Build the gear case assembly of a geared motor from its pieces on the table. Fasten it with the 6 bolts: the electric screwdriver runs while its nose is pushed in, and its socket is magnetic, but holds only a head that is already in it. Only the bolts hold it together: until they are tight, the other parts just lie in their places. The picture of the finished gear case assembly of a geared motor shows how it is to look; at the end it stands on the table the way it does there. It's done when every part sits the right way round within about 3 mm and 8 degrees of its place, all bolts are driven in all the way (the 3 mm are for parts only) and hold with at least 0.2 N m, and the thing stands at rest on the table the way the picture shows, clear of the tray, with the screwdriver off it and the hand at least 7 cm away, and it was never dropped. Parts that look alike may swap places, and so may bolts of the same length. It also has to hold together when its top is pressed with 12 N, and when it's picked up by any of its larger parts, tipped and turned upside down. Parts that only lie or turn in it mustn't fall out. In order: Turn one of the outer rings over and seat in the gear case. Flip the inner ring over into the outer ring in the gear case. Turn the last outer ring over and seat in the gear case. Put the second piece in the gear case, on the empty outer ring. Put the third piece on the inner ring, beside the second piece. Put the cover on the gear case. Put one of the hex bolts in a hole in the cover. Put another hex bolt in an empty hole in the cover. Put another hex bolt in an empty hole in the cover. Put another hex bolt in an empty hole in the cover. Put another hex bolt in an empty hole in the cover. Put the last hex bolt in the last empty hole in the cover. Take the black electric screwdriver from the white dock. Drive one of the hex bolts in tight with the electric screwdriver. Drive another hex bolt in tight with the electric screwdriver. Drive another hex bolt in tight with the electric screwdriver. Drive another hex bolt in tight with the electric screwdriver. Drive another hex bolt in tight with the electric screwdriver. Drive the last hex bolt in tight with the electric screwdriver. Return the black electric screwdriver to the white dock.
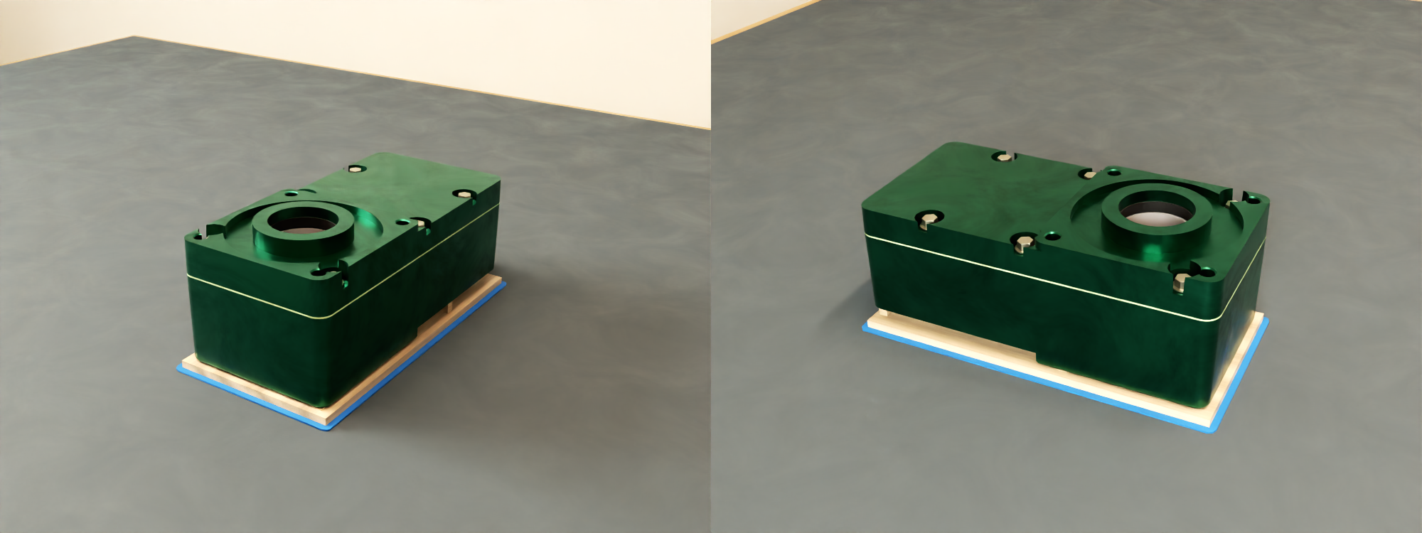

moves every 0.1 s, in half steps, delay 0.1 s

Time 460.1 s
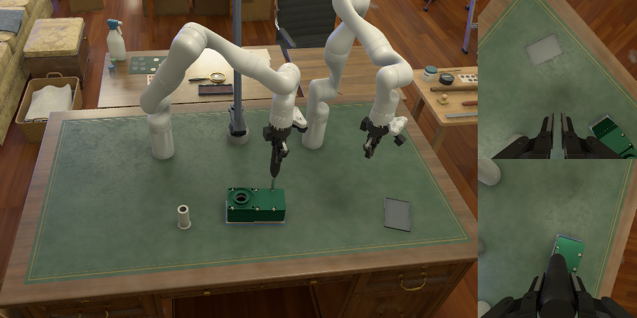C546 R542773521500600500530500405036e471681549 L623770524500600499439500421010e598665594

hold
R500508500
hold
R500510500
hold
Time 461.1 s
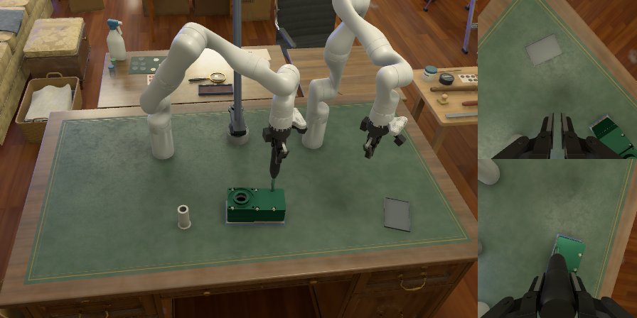C546 R542774521500600500530500405036e471681549 L623770524500600499439500421010e598665594

hold
hold
R500510500
hold
hold
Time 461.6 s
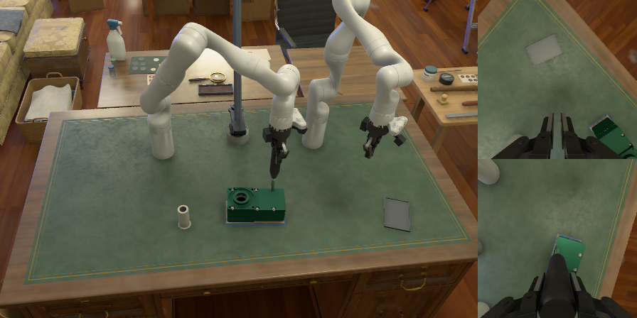C546 R542774521500600500530500405036e471681549 L623770524500600499439500421010e598665594

R498510499
hold
hold
hold
R500510500
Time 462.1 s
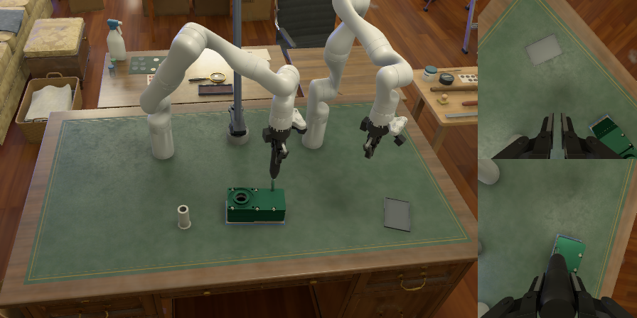C546 R542774521500600500530500405036e470681549 L623770524500600499439500421010e598665594

hold
hold
hold
R500510500
hold
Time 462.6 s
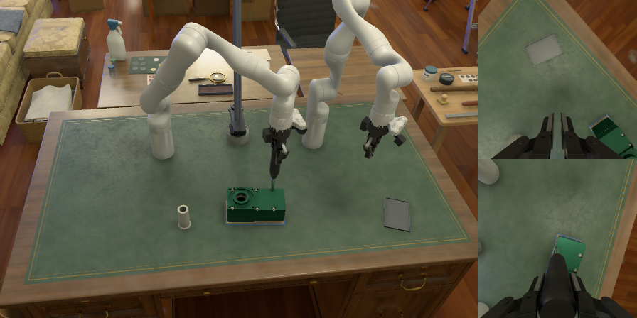C546 R542774521500600500530500405036e471681549 L623770524500600499439500421010e598665594

R500510500
hold
R500512500
hold
hold
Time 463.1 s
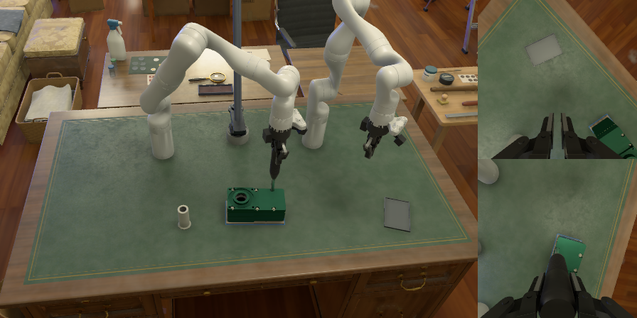C546 R542775521500600500530500405036e471681549 L623770524500600499439500421010e598665594

R498508499
hold
R498510499
hold
hold
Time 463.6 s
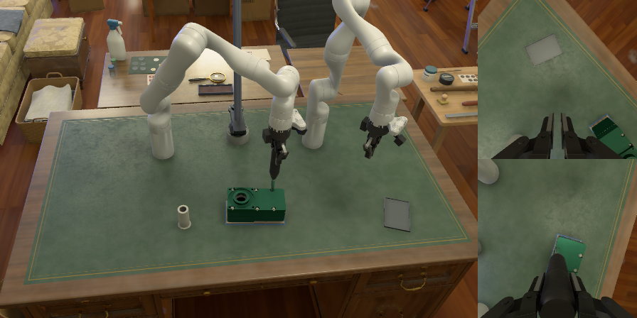C546 R542775521500600500530500405036e471681549 L623770524500600499439500421010e598665594

R500510500
hold
R500510500
hold
hold
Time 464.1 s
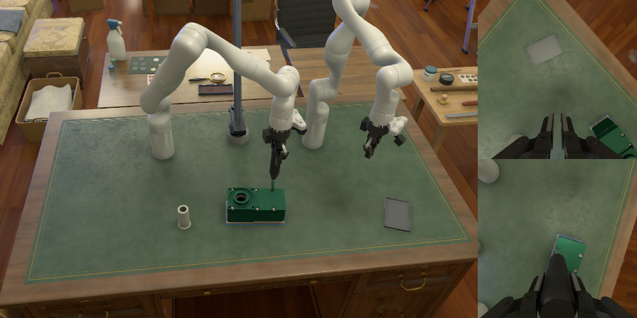C546 R542775522500600500530500405036e471681549 L623770524500600499439500421010e598665594

hold
hold
hold
hold
hold
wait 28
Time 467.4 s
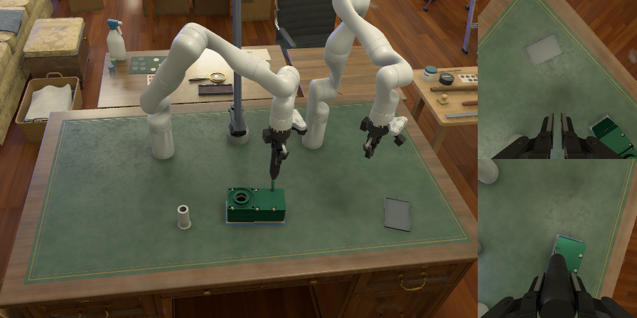C546 R542775521500600500530500405036e471681549 L623770524500600499439500421010e598665594

hold
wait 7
R499506497
R499492497
R499474497
R495458496
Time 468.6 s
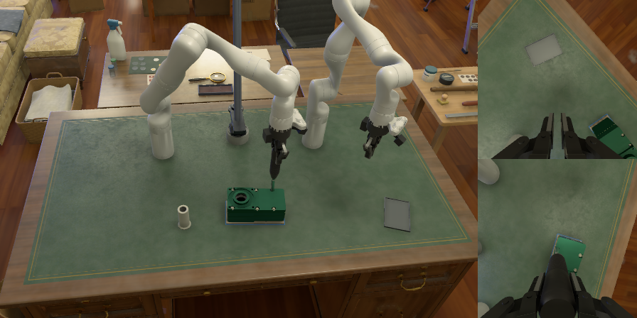C546 R542774521500600501530501405036e471681549 L623770524500600499439500421010e598665594

R487440490
R464460478
R438486462
R419494450
R414492447
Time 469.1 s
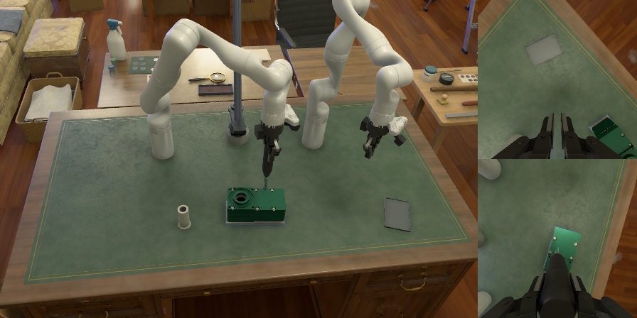C546 R531766514500600500530500405036e462677550 L623770524500600499439500421010e598665594

R414496447
R414498447
R419496450
R428496456
R445502465
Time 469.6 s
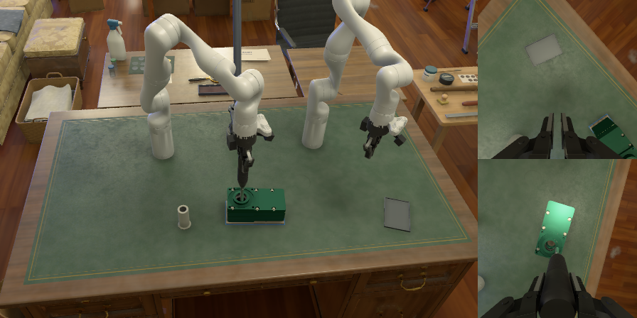C546 R511766502501600500530500405036e451674549 L623770524500600499439500421010e598665594

R466510479
R482516490
R493516495
R499510497
hold
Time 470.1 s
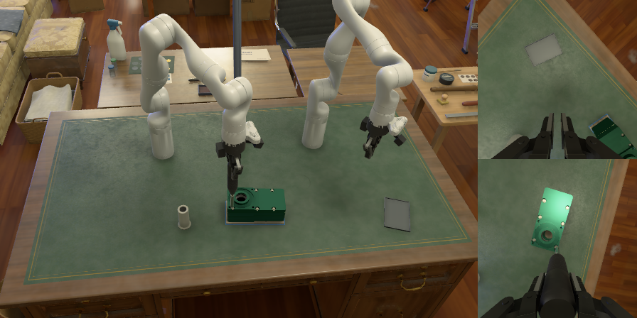C546 R505770497500600500530500405036e448674548 L623770524500600499439500421010e598665594

hold
hold
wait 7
R500504504
R500512509
R500516509498500499500
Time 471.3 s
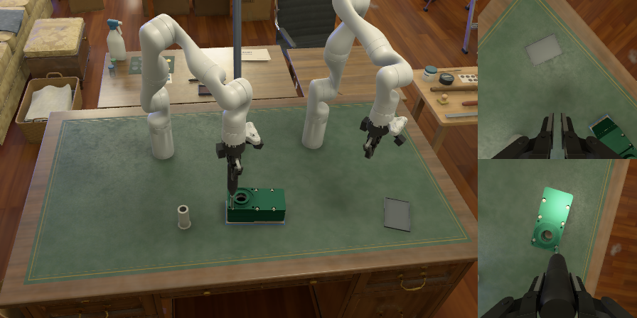C546 R505771498500600500530500405036e448674548 L623770524500600499439500421010e598665594

R500510504
R499508502
R498506499
R500508500
R500510500
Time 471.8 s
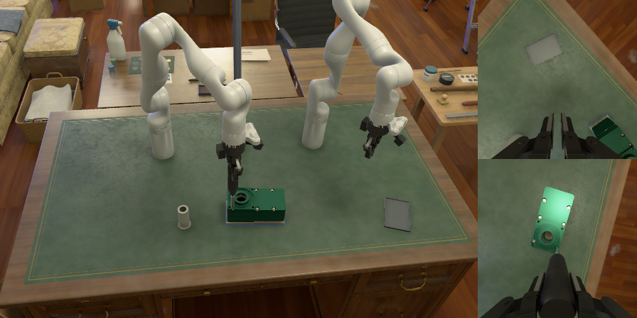C546 R505772499501600499530499405036e447673549 L623770524500600499439500421010e598665594

R502510501
R501510503
hold
R500506500
hold
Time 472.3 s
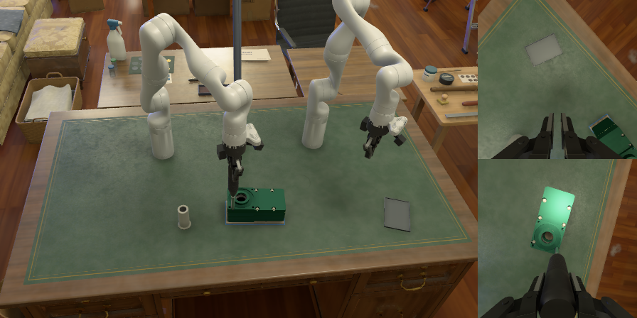C546 R505773499501600499530499405036e448673549 L623770524500600499439500421010e598665594

R500508500
R500508500
R500510500
R500510500
R500510500
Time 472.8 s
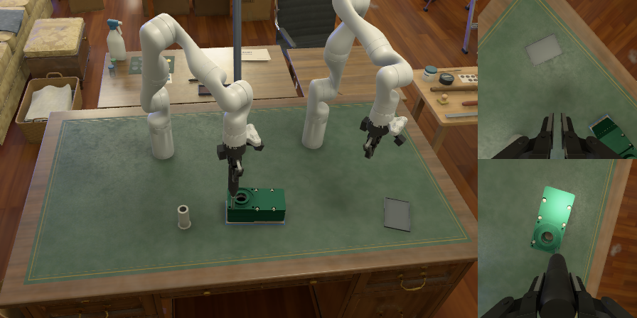C546 R505773499500600499530499405036e448673549 L623770524500600499439500421010e598665594

R500512500
hold
hold
R498510499501500498500
hold
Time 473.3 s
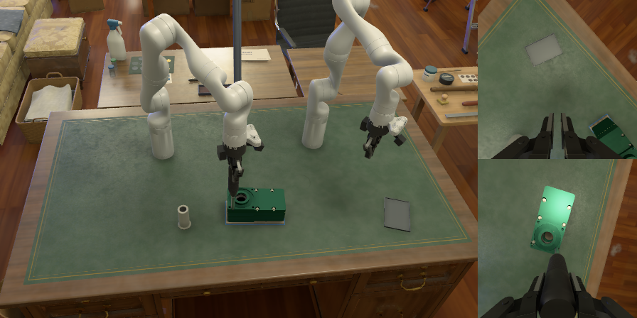C546 R505774499501600499530499405036e448674549 L623770524500600499439500421010e598665594

R499510502
R501510503
hold
R500510500
R500512500
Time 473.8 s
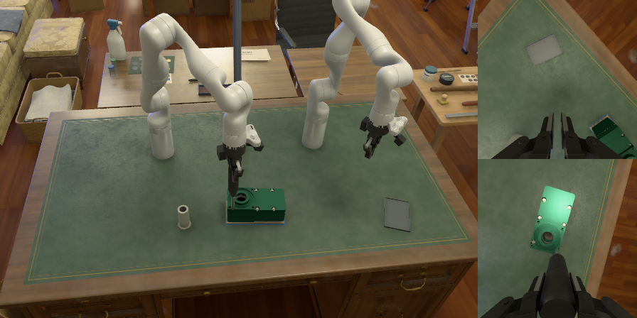C546 R505774499501600499530499405036e448673549 L623770524500600499439500421010e598665594

hold
hold
hold
R500512500
hold
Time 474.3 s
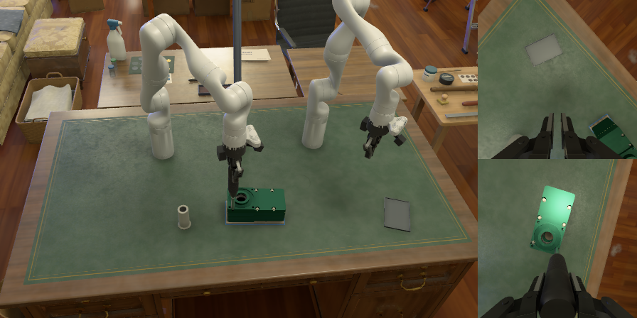C546 R505774499501600499530499405036e448674549 L623770524500600499439500421010e598665594

hold
hold
hold
hold
R499512502
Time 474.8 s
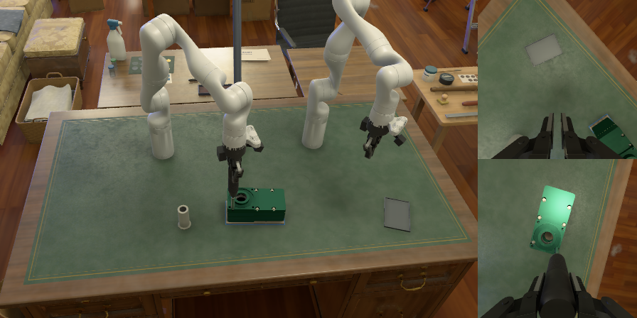C546 R505775499501600499530499405036e448674548 L623770524500600499439500421010e598665594

hold
hold
R500510500
hold
R500512500
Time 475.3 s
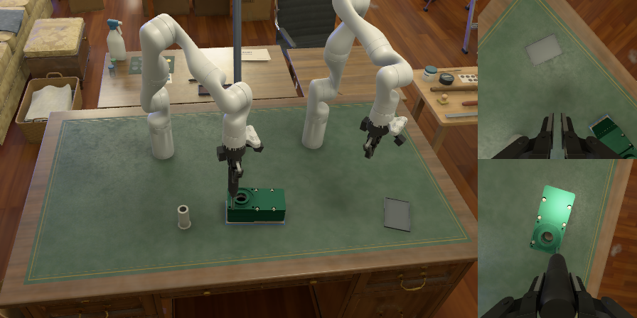C546 R505775499501600499530499405036e448674548 L623770524500600499439500421010e598665594

hold
hold
hold
hold
hold
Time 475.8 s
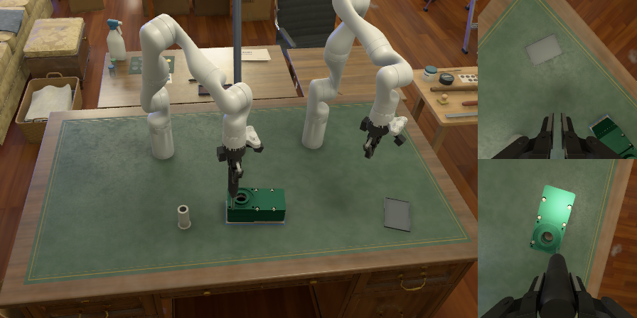C546 R505775499501600499530499405036e448674548 L623770524500600499439500421010e598665594

hold
hold
hold
R499510502
hold
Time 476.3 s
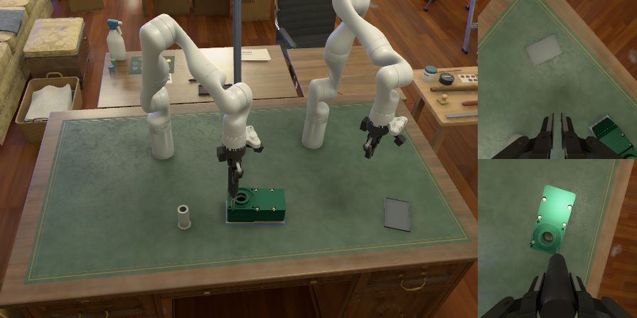C546 R505775499501600499531499405036e448674548 L623770524500600499439500421010e598665594

hold
R500510500
hold
hold
hold
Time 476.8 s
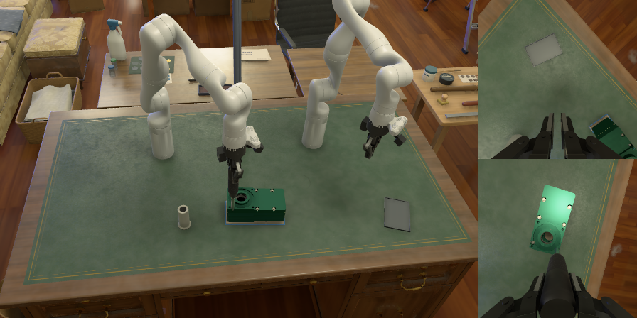C546 R505775499501600499530499405036e448674548 L623770524500600499439500421010e598665594

hold
Re492504488
hold
hold
hold
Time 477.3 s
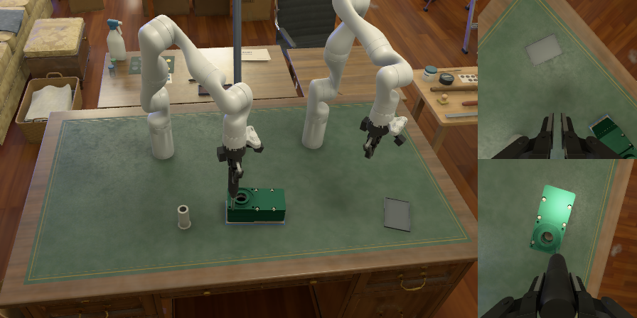C546 R505775499501600499530499405036e447674547 L623770524500600499439500421010e598665594

R499496502
R502478501
R499450502
R495420502
R469416495
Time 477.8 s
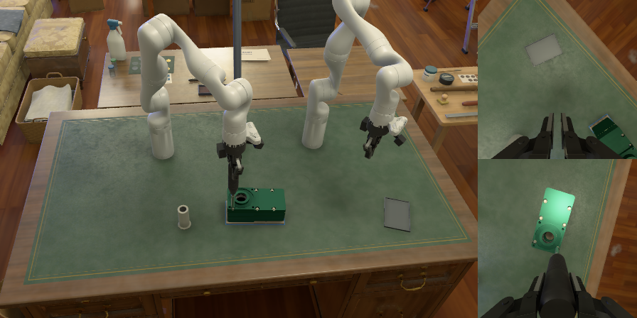C546 R505766499501600499530499405036e445673550 L623770524500600499439500421010e598665594

R437442490
R412470488
R401490492
R397502490
R396506488
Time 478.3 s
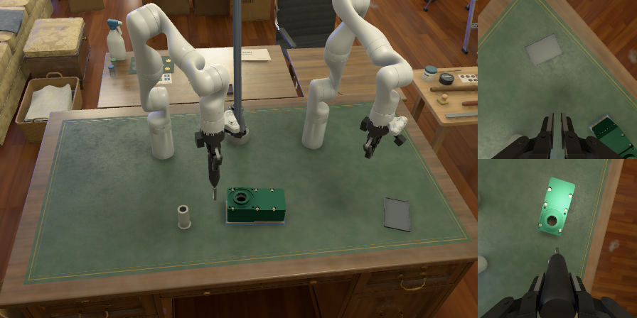C546 R484759497502600499530499405036e435668558 L623770524500600499439500421010e598665594

R398506489
R398510493
R421520496
R447536497
R475552498
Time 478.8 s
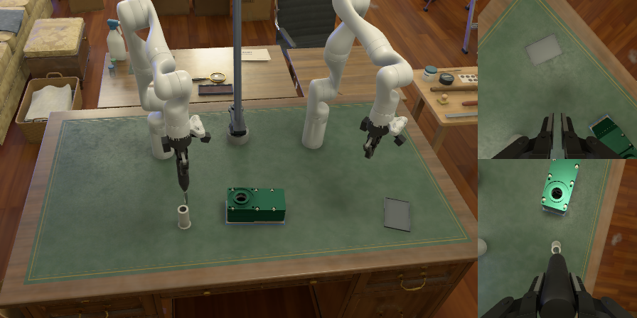C546 R462765495502600499530499405036e428666564 L623770524500600499439500421010e598665594

R492558499
R502556501
R502550501
R500548500
R500548500
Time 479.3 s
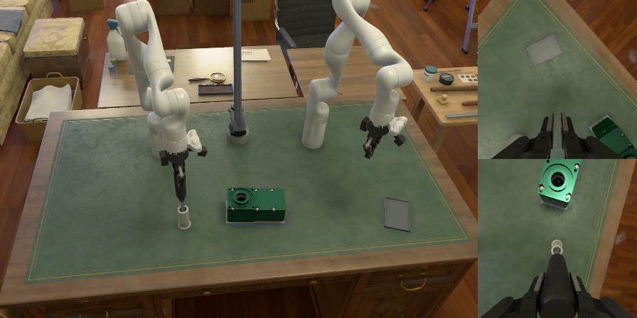C546 R461779494501600499530499405036e429668559 L623770524500600499439500421010e598665594

R500548500
R501542498
R500534500
R500522500
R500514500
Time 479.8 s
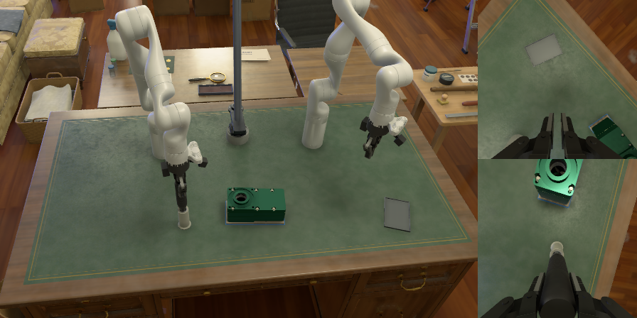C546 R461790494501600499530499405036e429669554 L623770524500600499439500421010e598665594

R500512500
R500508500
hold
hold
hold
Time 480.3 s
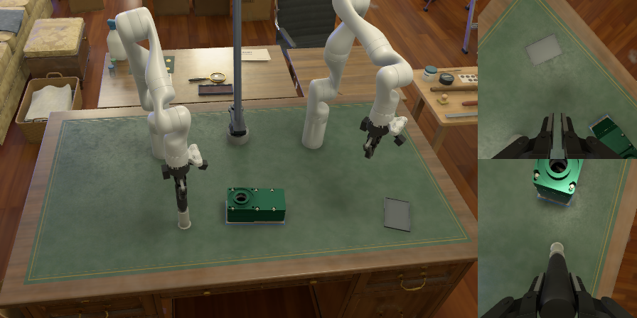C546 R461792494501600500530500405036e429670553 L623770524500600499439500421010e598665594

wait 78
R498500499500500500517
hold
hold
R500500500497500501500
R501502503
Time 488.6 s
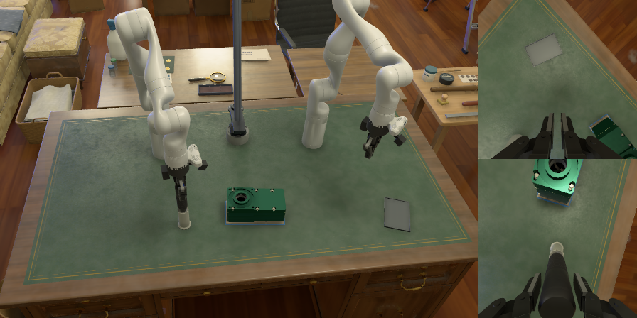C546 R460792494501600500530500404052e429670553 L623770524500600499439500421010e598665594

hold
R499498502
R500484500
R502468501
R500448500
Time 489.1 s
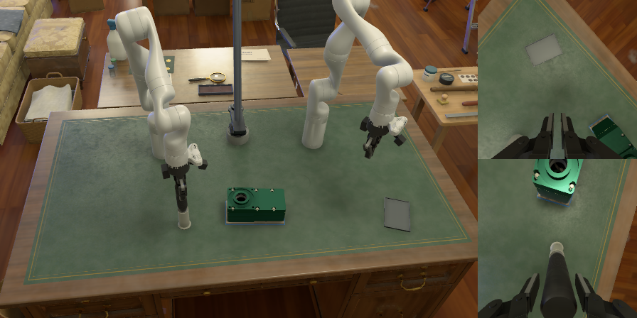C546 R461790494501600499530499405053e429669555 L623770524500600499439500421010e598665594

R500438500
R498434499
R497442501
R498456499
R502474501
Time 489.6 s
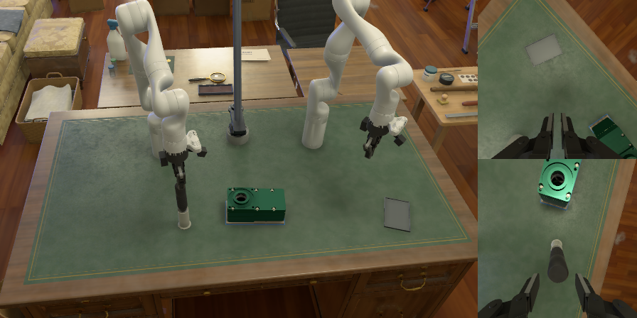C546 R460775494501600499530498405053e428667562 L623770524500600499439500421010e598665594

R502488501
hold
hold
hold
hold
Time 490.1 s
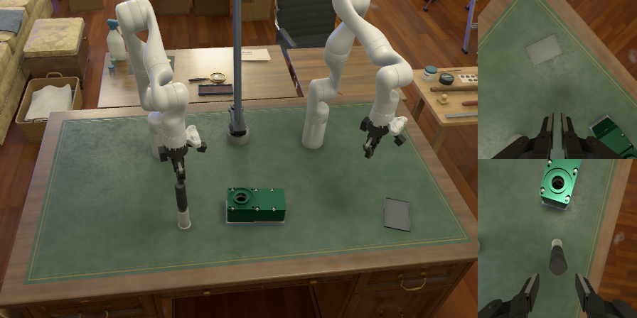C546 R460772494501600499530499405053e428667562 L623770524500600499439500421010e598665594

hold
hold
hold
hold
hold
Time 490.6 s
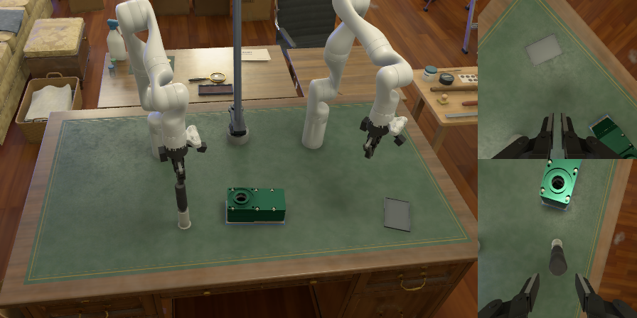C546 R460772494501600499530499405053e428667562 L623770524500600499439500421010e598665594

done
